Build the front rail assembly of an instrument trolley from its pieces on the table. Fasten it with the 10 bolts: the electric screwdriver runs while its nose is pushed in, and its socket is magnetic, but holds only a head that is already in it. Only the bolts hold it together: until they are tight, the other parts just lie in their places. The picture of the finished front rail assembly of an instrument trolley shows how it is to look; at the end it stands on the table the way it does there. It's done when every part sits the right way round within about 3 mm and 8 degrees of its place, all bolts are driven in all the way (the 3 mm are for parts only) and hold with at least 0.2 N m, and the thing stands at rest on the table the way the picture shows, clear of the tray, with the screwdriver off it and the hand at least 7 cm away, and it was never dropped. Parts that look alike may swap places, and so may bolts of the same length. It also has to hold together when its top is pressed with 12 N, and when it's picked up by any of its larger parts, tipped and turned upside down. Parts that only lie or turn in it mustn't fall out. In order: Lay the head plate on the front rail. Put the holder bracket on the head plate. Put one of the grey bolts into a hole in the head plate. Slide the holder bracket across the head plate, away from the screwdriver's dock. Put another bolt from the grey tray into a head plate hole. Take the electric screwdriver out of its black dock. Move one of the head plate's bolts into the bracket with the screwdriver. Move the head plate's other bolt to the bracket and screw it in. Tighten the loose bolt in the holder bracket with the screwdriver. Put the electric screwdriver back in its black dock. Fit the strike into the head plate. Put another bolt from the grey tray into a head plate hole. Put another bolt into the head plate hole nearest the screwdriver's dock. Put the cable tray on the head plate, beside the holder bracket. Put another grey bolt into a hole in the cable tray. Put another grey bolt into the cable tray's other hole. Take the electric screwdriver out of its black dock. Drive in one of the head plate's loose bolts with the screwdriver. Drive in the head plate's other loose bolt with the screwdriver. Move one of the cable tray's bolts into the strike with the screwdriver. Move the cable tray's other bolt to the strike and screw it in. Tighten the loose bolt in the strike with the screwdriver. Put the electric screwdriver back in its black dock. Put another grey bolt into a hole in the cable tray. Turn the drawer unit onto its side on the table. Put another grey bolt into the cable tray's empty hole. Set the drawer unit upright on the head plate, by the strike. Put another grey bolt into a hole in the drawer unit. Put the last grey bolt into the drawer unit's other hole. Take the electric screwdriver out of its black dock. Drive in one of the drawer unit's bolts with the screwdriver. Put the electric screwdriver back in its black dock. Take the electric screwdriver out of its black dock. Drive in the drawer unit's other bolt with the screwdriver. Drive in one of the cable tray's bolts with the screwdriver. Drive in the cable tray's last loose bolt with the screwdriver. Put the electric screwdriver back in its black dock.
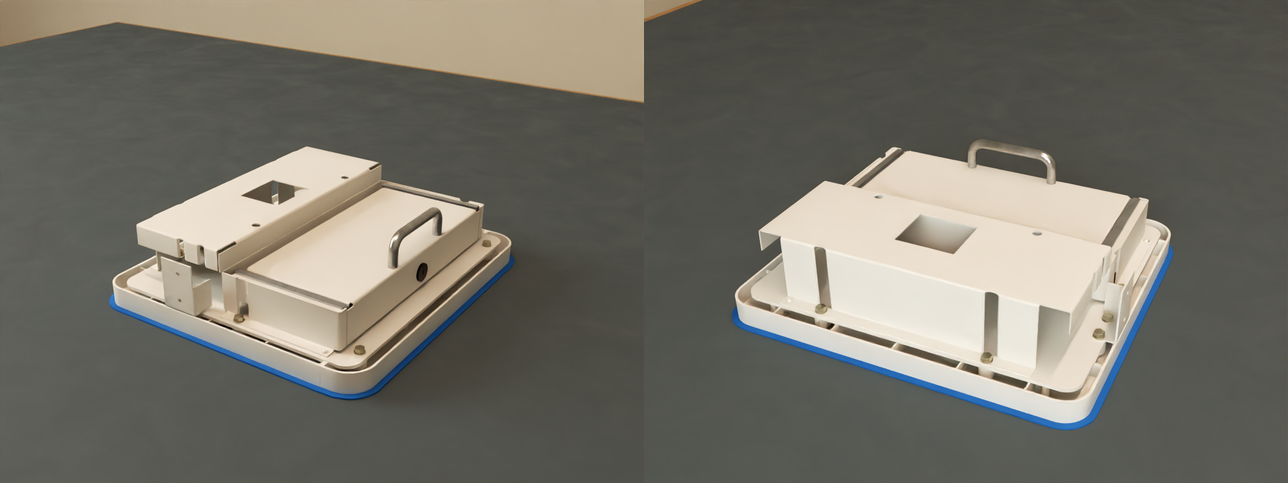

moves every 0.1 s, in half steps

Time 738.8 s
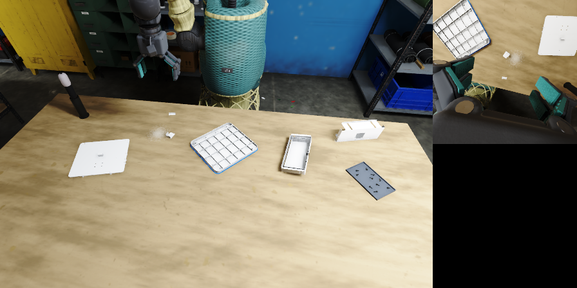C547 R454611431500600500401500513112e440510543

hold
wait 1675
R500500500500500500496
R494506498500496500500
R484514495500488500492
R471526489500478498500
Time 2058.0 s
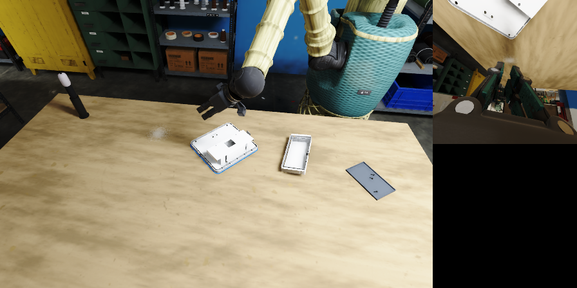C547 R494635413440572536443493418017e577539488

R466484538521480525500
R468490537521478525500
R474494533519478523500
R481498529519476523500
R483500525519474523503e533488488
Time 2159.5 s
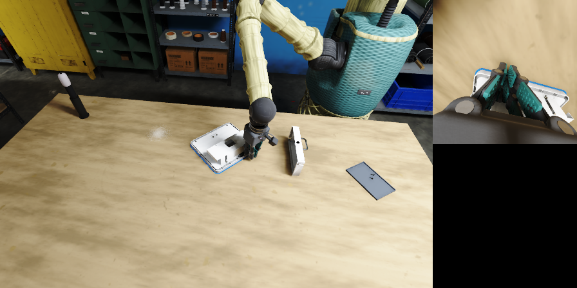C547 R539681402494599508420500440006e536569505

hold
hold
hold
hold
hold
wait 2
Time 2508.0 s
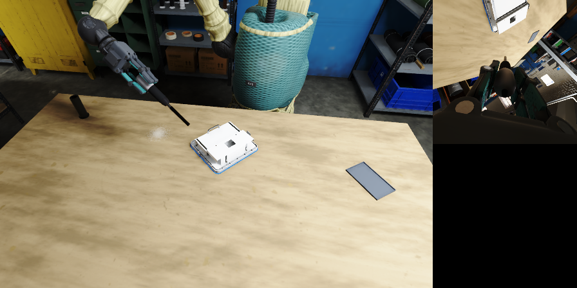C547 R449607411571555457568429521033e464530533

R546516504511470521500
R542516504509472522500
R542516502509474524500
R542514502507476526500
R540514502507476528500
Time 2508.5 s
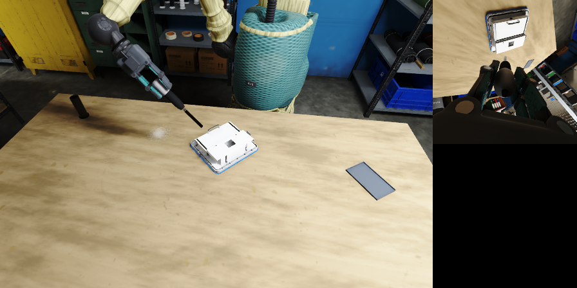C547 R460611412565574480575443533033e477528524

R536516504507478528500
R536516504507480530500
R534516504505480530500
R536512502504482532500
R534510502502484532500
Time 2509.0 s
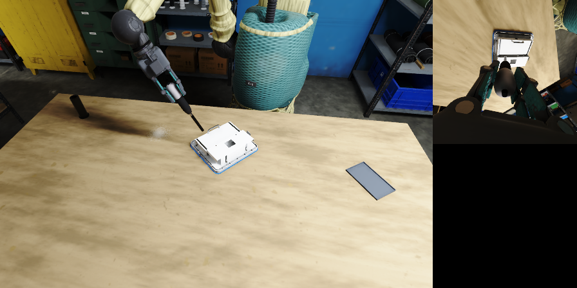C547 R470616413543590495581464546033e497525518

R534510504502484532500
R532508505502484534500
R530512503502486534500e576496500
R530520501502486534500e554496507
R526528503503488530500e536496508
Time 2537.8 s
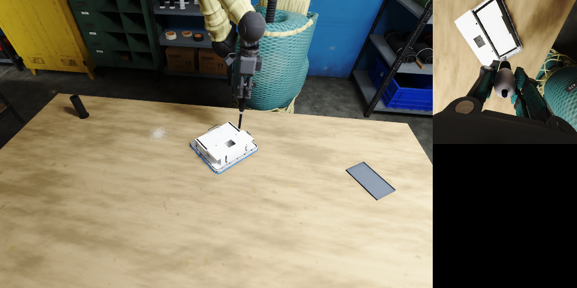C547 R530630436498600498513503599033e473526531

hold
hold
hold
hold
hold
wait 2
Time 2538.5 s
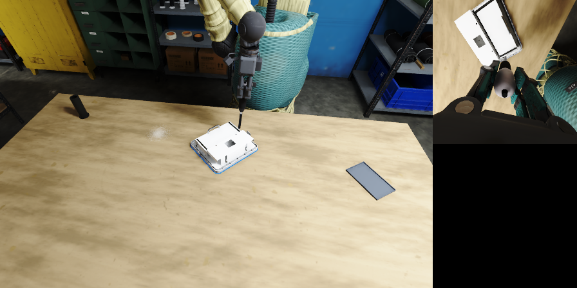C547 R530630436498600498513503599033e473526531

hold
hold
hold
hold
hold
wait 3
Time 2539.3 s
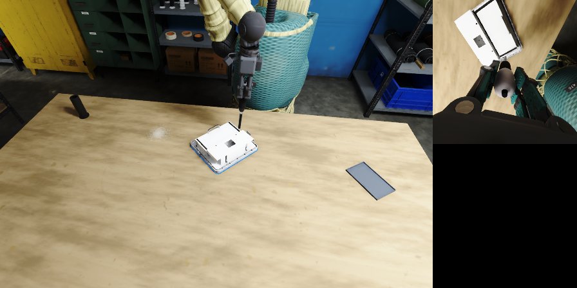C547 R530630436498600498513503599033e473526531

hold
hold
hold
hold
hold
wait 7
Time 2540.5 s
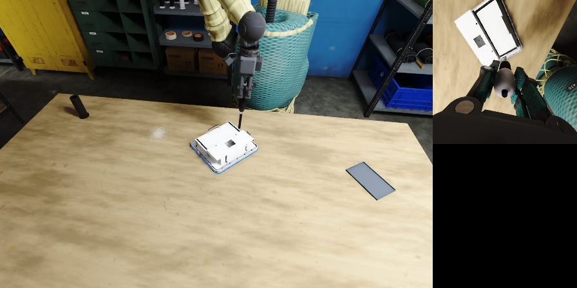C547 R530630436498600498513503599033e473526531

hold
hold
hold
hold
hold
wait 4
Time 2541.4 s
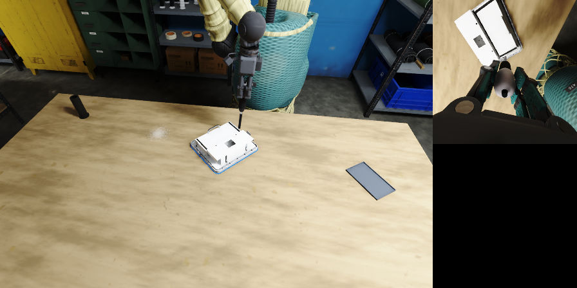C547 R530630436498600498513503599033e473526531

hold
hold
hold
hold
hold
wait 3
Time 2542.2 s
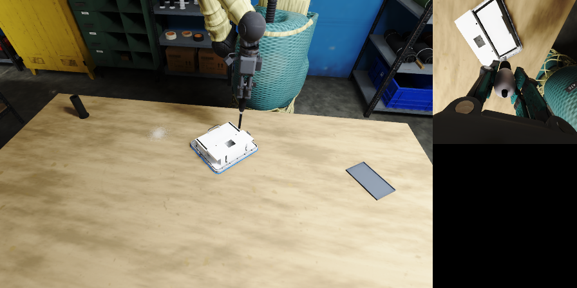C547 R530630436498600498513503599033e473526531

R502506498
R504512494
R506518490
R509524488
R504526490
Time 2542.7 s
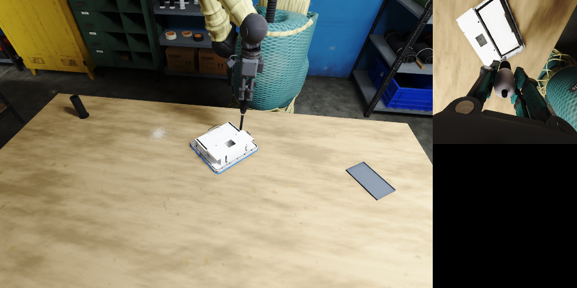C547 R532631434497600496513504599033e474526529

R502530496e497510480
R496532498
R496532500
R500530500
R498530502
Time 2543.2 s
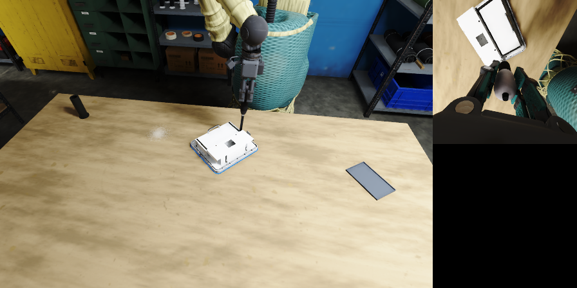C547 R532632433498600496513504599032e474527528

R498532500
hold
R500534502
R500534502
R496534502
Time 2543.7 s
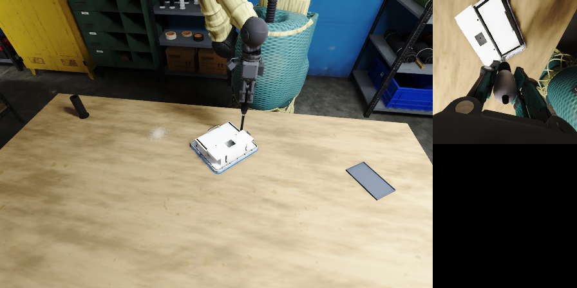C547 R532634434498600497513504599032e474527528

hold
R498532500
R498528500
hold
R498526498
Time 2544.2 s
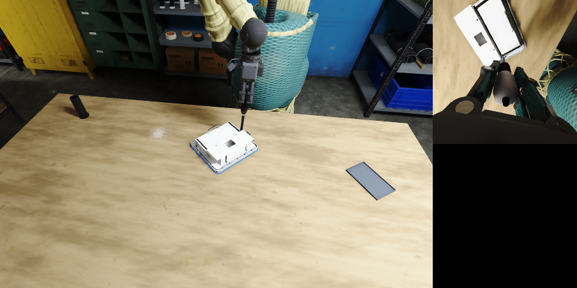C547 R532634434498600496513504599032e474527528

hold
hold
R496526500
hold
hold
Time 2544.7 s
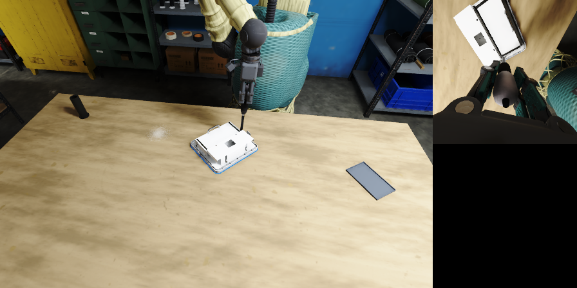C547 R532635434498600497513504599032e474527528

hold
hold
R496524500
hold
hold
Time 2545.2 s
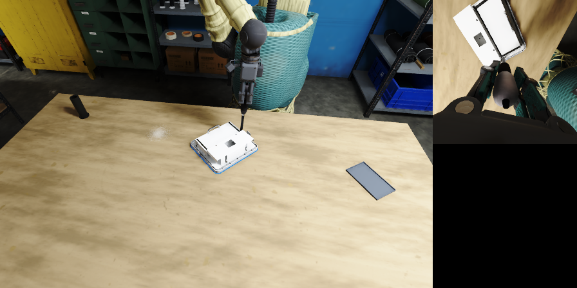C547 R532635434498600497513504599032e474527528

R498524498
hold
hold
hold
hold
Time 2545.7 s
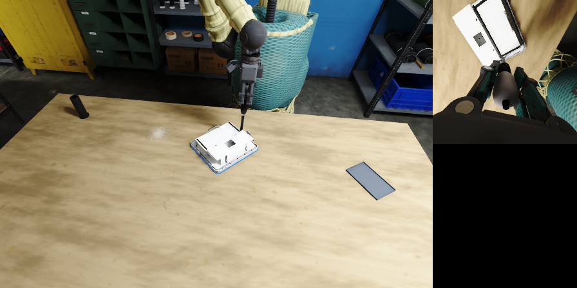C547 R532635434498600497513503599032e474527527

R500522500
R500524500
R498522500
hold
hold
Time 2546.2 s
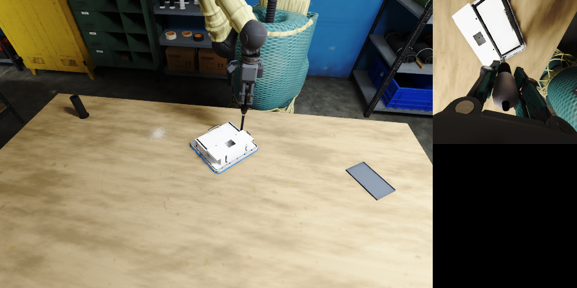C547 R532636434498600497513503599032e474527527

hold
hold
hold
hold
hold
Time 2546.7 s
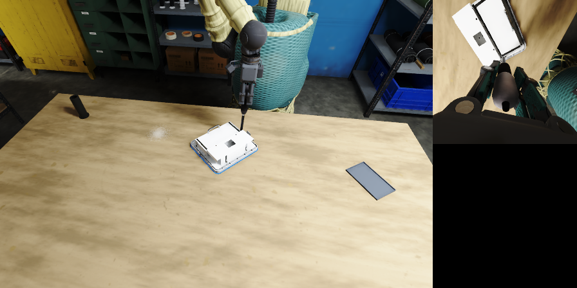C547 R532636434498600497513503599032e474527527

hold
hold
hold
hold
hold
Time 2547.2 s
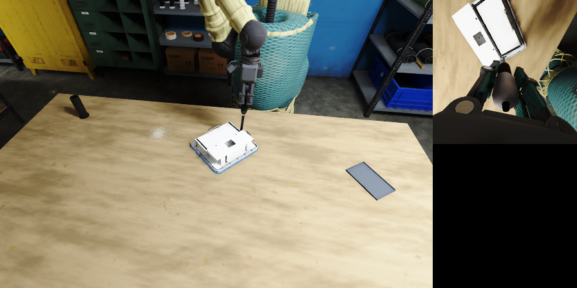C547 R532636434498600497513503599032e474527527

hold
hold
hold
R498516500
R498514500
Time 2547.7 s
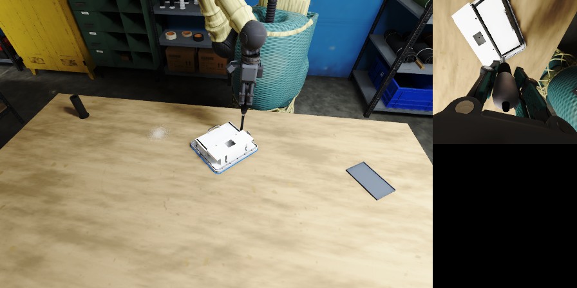C547 R532636434499600497513503599032e474527527

R498510498
R498508498
R498506498
R500502498500500500500
R500500500
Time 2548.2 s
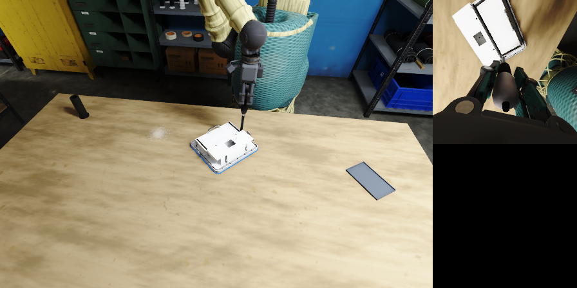C547 R532635433498600497513503599032e474527527

R500500500
R498500500500500500500
R498498502
hold
hold
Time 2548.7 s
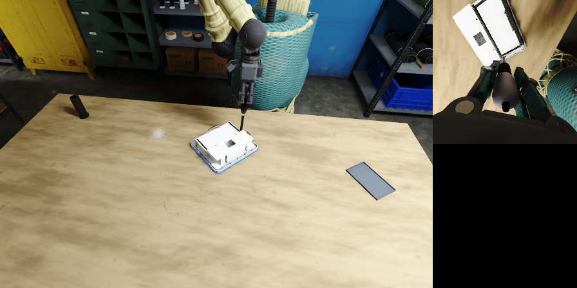C547 R532635434499600497513503599032e474527528

hold
hold
hold
hold
hold
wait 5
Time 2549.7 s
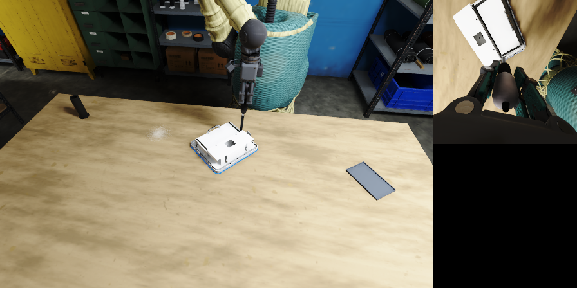C547 R532635434499600497513503599032e474527528

hold
hold
hold
hold
hold
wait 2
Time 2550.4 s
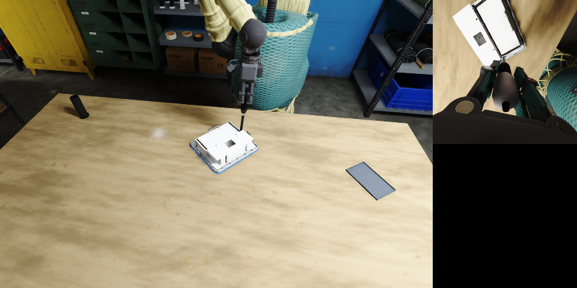C547 R532635434499600497513503599032e474527528

hold
hold
hold
hold
hold
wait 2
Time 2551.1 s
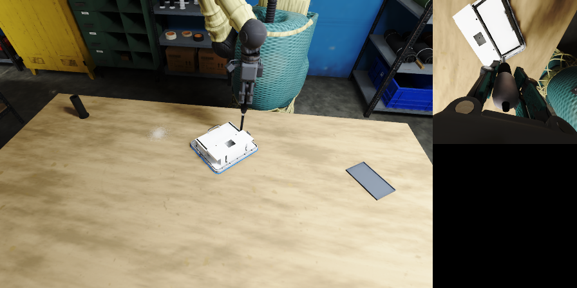C547 R532635434499600497513503599032e474527528

hold
hold
hold
hold
hold
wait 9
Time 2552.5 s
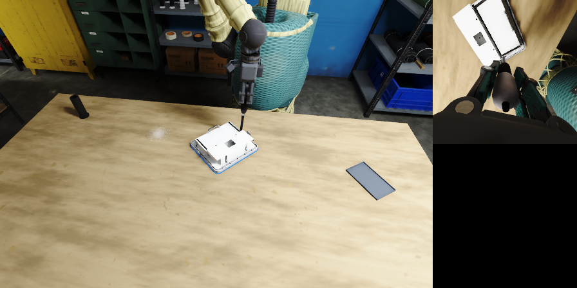C547 R532635434499600497513503599032e474527528

hold
hold
hold
hold
hold
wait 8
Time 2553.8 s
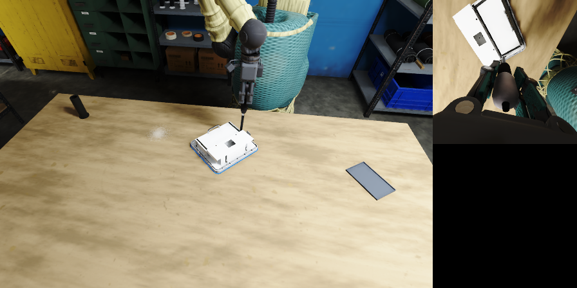C547 R532635434499600497513503599032e474527528

hold
hold
hold
hold
hold
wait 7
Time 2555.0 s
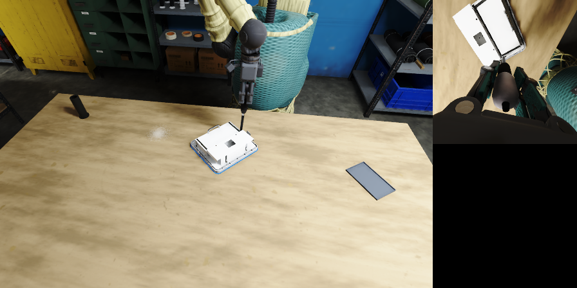C547 R532635434499600497513503599032e474527528

hold
hold
hold
hold
hold
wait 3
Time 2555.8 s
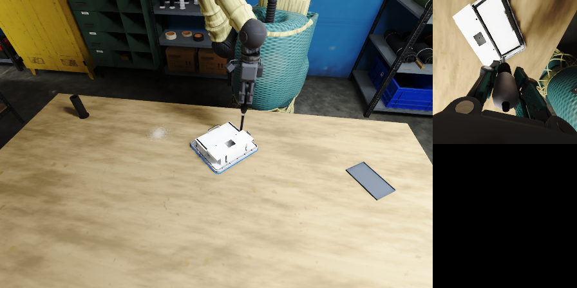C547 R532635434499600497513503599032e474527528

hold
hold
hold
hold
hold
hold
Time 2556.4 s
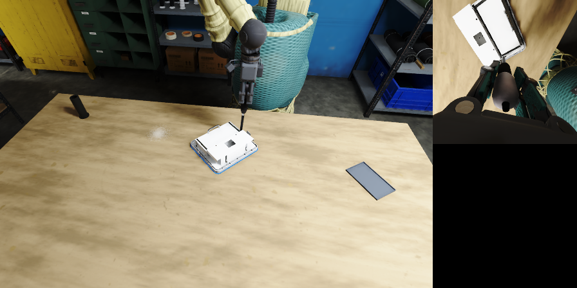C547 R532635434499600497513503599032e474527528

hold
hold
hold
hold
hold
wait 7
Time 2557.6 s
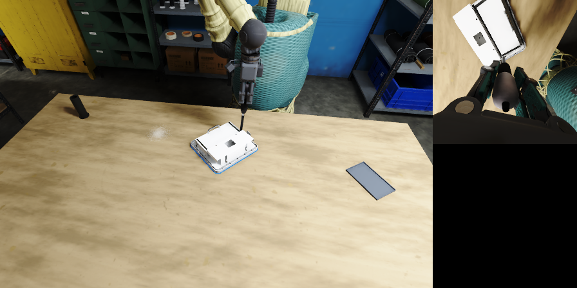C547 R532635434498600497513503599032e474527528

hold
hold
hold
hold
hold
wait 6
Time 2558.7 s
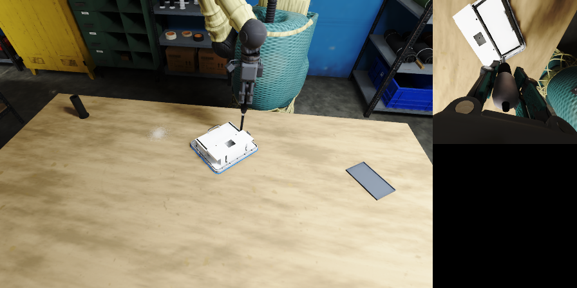C547 R532635434498600497513503599032e474527528

hold
hold
hold
hold
hold
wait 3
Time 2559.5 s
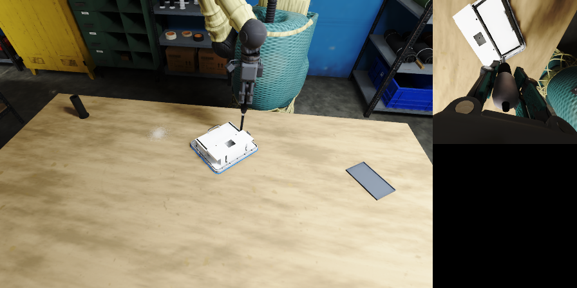C547 R532635434498600497513503599032e474527528

hold
hold
hold
hold
hold
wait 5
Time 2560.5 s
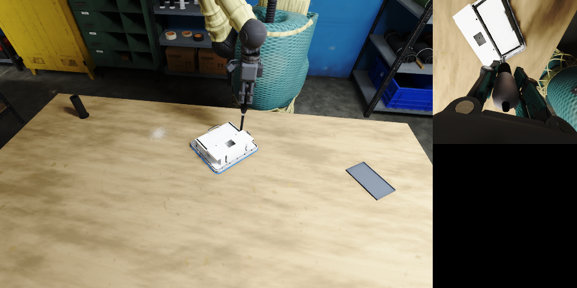C547 R532635434498600497513503599032e474527528

hold
hold
hold
hold
hold
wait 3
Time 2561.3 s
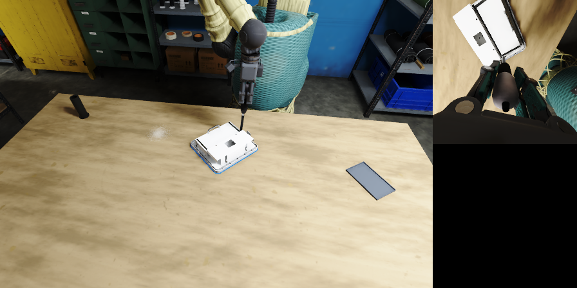C547 R532635434498600497513503599032e474527528

hold
hold
hold
hold
hold
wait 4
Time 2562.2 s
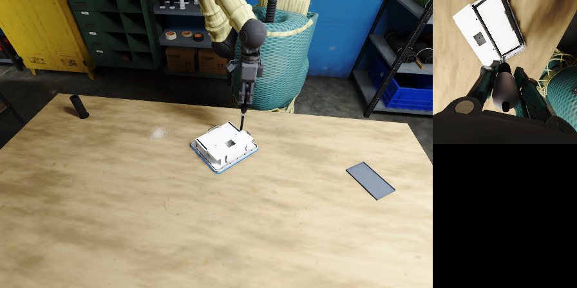C547 R532635434498600497513503599032e474527528

hold
hold
hold
hold
hold
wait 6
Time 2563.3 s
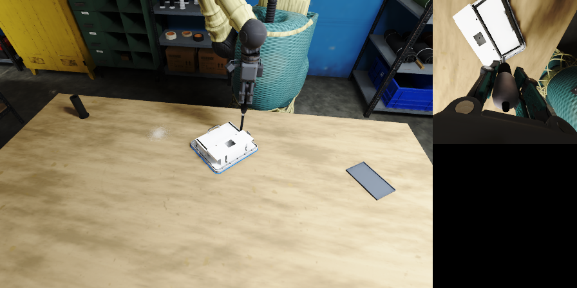C547 R532635434498600497513503599032e474527528

hold
hold
hold
hold
hold
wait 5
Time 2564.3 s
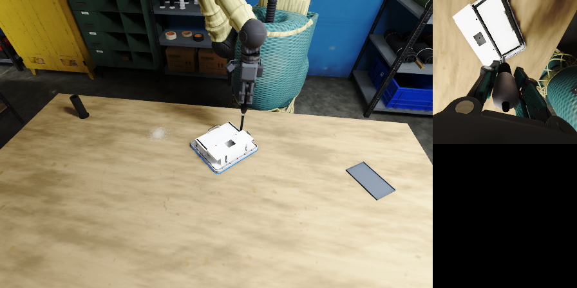C547 R532635434498600497513503599032e474527528

hold
hold
hold
hold
hold
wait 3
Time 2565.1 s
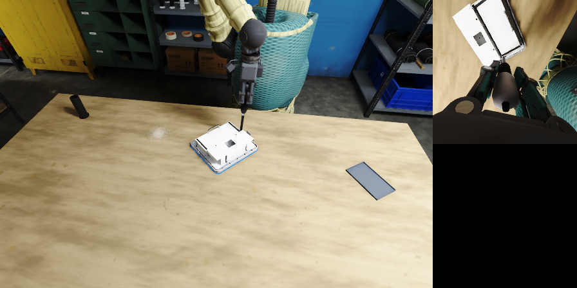C547 R532635434498600497513503599032e474527528

hold
hold
hold
hold
hold
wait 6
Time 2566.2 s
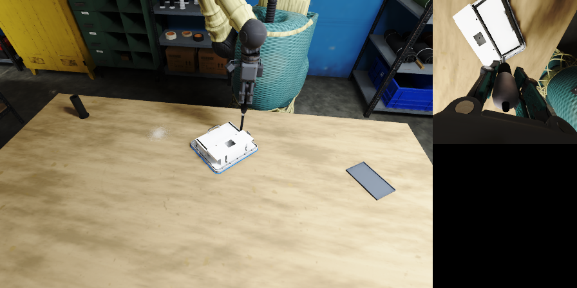C547 R532635434498600497513503599032e474527528

hold
hold
hold
hold
hold
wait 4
